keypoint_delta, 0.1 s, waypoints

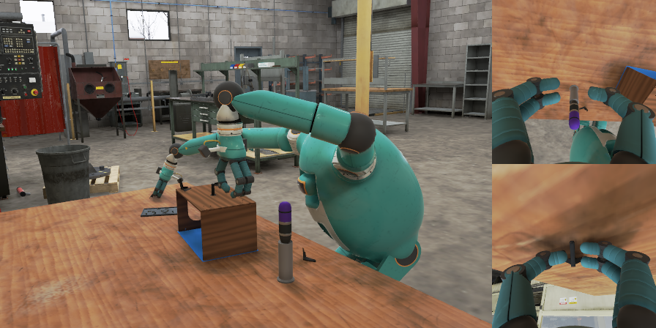R -435 552 2003, -46 89 -5, 10 0 -99, 17, tips 0 -18 129, 12 16 131, -12 17 131. L -41 288 1037, 0 100 1, -52 0 85, 37, tips 0 28 130, 12 -27 131, -12 -27 131. Base. Camera 1319, -1 20 98, 100 3 0

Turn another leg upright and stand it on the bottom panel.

R499504498500500498498500507t500500501i500500500m500500500 L500500500497499505502499497t500500500i500500500m500500499 B500500500
